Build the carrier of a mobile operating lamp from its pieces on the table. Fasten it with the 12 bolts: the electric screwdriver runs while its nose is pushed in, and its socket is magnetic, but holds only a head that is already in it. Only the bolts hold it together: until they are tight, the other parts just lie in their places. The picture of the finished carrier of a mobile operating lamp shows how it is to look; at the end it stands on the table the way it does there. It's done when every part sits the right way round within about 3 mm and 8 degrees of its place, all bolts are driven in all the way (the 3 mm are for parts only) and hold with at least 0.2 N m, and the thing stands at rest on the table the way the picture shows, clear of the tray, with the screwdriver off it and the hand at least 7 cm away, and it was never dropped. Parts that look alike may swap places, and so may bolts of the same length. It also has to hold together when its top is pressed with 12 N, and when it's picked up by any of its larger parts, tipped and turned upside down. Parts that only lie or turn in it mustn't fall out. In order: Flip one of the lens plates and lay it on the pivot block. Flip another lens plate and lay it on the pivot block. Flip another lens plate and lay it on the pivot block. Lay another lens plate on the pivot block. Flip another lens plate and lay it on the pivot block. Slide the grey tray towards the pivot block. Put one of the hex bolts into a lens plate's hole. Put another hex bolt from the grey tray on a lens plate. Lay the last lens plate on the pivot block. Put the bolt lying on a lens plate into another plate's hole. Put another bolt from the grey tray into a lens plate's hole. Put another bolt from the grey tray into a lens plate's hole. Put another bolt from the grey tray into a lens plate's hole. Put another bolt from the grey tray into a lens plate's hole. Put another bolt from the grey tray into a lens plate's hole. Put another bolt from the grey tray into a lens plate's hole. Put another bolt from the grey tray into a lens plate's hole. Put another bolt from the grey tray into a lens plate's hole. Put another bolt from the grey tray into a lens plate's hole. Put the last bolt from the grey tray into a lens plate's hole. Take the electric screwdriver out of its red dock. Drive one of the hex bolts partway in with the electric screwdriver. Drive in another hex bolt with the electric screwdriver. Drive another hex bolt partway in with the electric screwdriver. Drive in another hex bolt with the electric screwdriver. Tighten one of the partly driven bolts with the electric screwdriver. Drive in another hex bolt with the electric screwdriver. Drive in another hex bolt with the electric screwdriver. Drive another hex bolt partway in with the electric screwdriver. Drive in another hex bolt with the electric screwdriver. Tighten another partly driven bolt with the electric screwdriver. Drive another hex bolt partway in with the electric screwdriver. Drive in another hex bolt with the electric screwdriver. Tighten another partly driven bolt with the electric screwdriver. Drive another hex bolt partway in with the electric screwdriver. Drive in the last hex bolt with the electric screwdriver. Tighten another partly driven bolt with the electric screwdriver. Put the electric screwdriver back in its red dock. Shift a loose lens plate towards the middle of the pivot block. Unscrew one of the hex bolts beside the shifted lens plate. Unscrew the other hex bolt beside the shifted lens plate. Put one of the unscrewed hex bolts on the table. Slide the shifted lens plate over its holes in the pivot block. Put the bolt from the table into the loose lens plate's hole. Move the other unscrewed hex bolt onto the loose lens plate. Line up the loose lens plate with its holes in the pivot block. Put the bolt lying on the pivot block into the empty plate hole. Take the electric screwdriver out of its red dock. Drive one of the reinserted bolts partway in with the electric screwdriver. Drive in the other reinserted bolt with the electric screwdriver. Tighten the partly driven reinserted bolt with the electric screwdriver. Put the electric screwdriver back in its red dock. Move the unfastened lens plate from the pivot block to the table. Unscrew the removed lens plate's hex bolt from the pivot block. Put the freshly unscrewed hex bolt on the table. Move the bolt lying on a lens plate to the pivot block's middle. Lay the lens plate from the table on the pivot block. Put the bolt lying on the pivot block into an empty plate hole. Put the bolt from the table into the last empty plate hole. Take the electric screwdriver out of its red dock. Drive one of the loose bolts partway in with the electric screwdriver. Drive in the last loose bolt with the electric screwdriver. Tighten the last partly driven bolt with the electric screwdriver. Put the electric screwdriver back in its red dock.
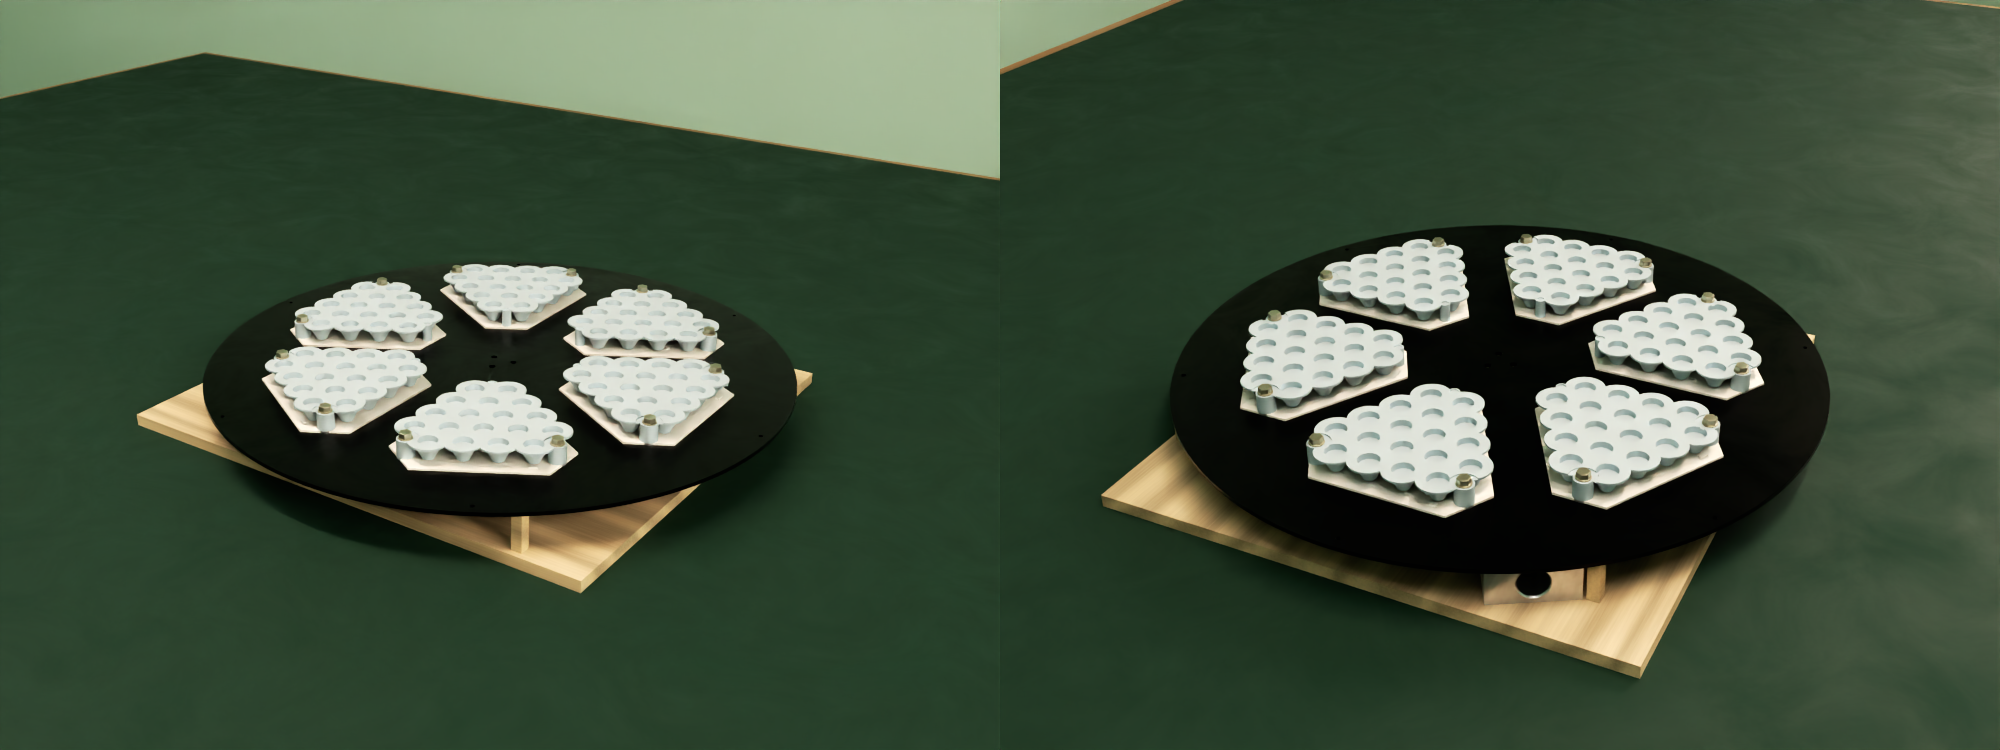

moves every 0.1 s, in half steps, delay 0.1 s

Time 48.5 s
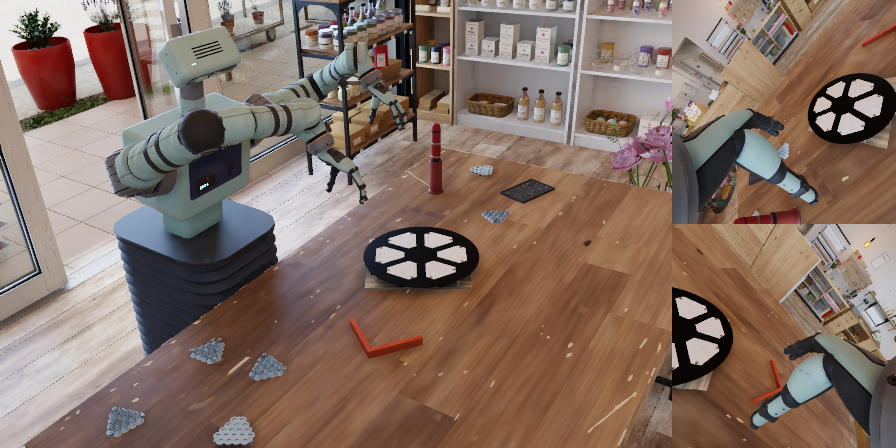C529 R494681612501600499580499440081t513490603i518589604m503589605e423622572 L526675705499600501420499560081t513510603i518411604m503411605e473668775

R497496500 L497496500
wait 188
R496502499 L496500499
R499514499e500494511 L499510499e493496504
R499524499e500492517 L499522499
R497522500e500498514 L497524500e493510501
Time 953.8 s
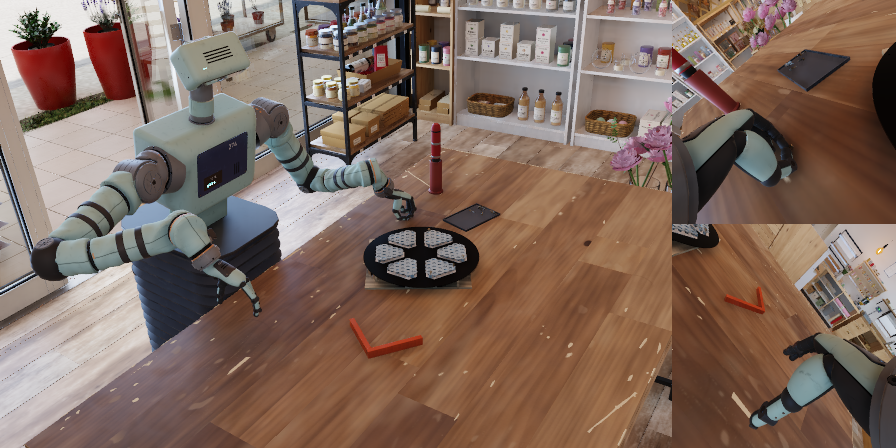C529 R431717557502600499589498454081t513489603i518587605m503589605e337683560 L538755709510597477418495443000t515466590i516455591m506463557e464737755

L499494501
Lt500502500i500498500
Lt500507500i499493500m500500502
Li499493501
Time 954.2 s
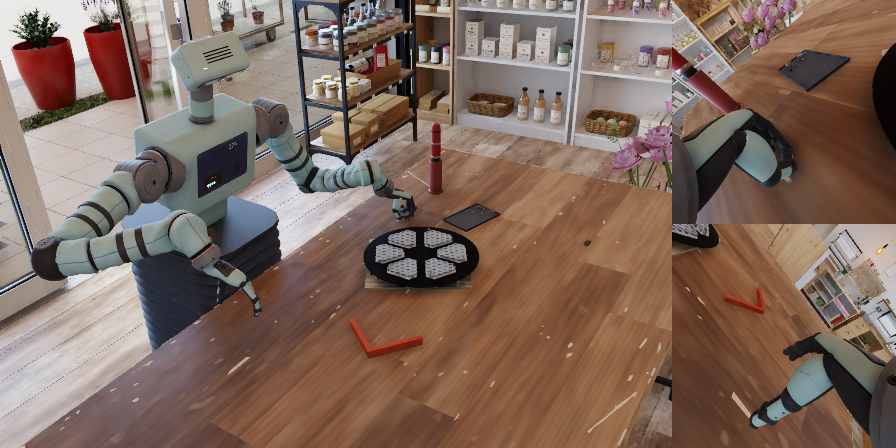C529 R431717557502600499589498454081t513489603i518587605m503589605e337683560 L538754709510597477418495443000t515469590i516453591m506463557e464737754

L499496501
L499492501m500500503
L497486503i500499500m500500503
L496478507t500501501
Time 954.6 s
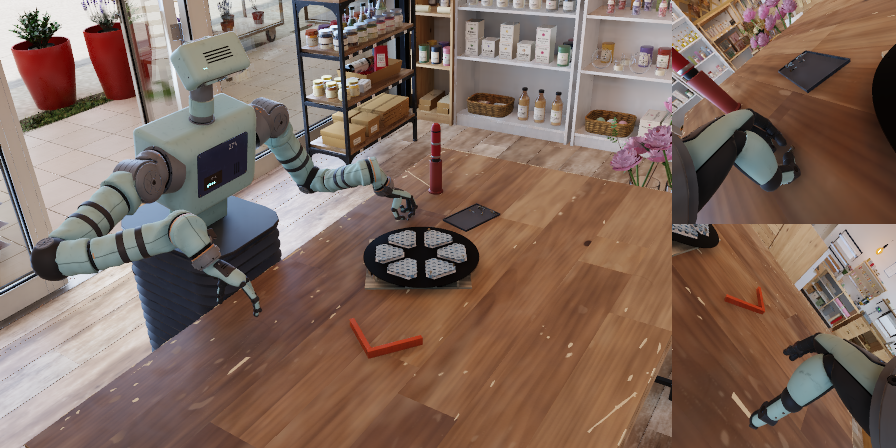C529 R431717557502600499589498454081t513489603i518587605m503589605e337683560 L537753709510597477418495443005t515474590i515447592m506464561e464738754

L494474508
L494474508
L494478508
L496484507
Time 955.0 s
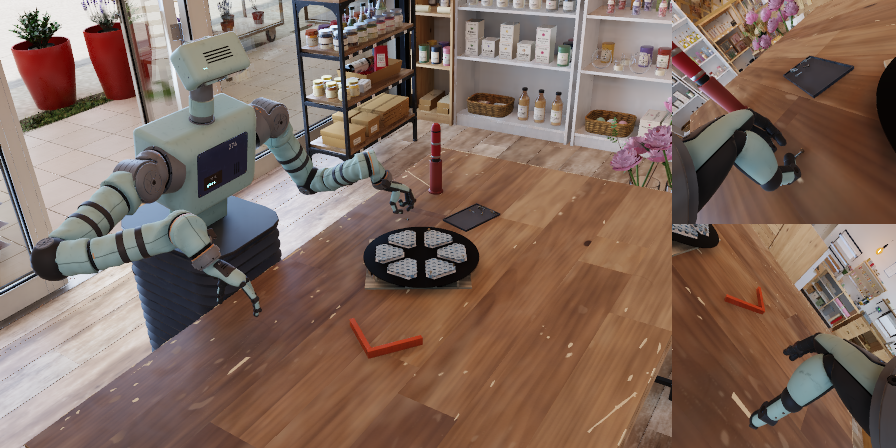C529 R431717557502600499589498454081t513489603i518587605m503589605e337683560 L536748711510597477418495443007t515474591i515447591m506463562e464738753

L496490504
hold
hold
L500498503
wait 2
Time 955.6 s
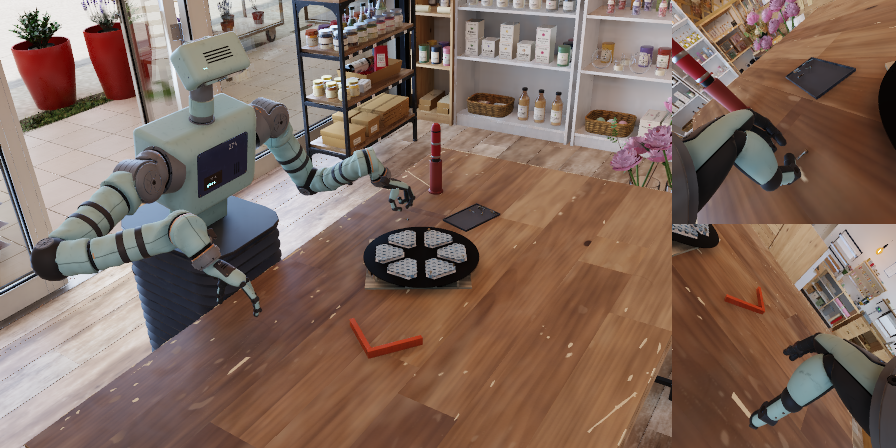C529 R431717557502600499589498454081t513489603i518587605m503589605e337683560 L536747711510597477418495443007t515474591i515447591m506463562e463738753

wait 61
Le514484526
L499496501499500499500e533460554
Le543444564
L499498501e547432563
